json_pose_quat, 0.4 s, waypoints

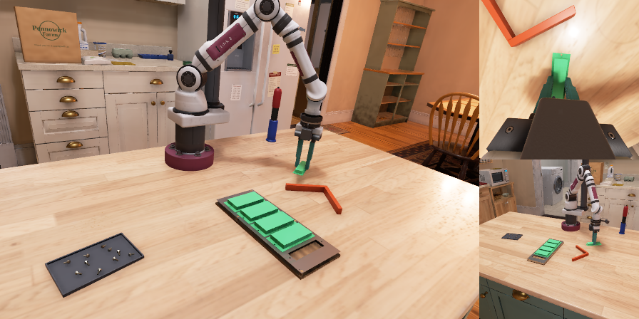R 266 287 45, 1 0 -100, -88 -48 0, 23. Camera 863 -447 431, -73 56 -39, 58 81 9
{"arm": {"position": [0.266, 0.287, 0.045], "rotation": [0.000, 0.861, -0.509, 0.003], "gripper": 0.023}}

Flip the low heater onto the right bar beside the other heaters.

{"arm": {"position": [0.398, 0.187, 0.060], "rotation": [0.008, 0.807, -0.590, 0.004], "gripper": 0.000}}
